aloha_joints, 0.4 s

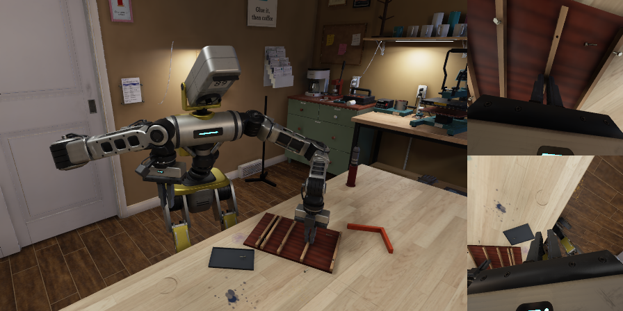R joints 97 55 -77 114 -79 105 96, 386 -224 256, 0 0 -100, -58 -82 0, 11. L joints 56 50 -68 97 -112 88 -8, 447 255 26, 1 0 -100, 78 63 0, 8. Torso joints 368. Base. Camera 1121 -346 679, -85 38 -36, 41 91 0
[0.975, 0.878, -1.181, 1.700, -1.949, 1.528, -0.134, 0.07, 1.687, 0.966, -1.351, 1.996, -1.379, 1.829, 1.675, 0.10, 0.368, 0.000, 0.000, 0.000]

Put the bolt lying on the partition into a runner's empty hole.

[0.969, 0.878, -1.185, 1.701, -1.954, 1.521, -0.132, 0.13, 1.688, 0.966, -1.351, 1.996, -1.379, 1.830, 1.675, 0.10, 0.368, 0.000, 0.000, 0.000]
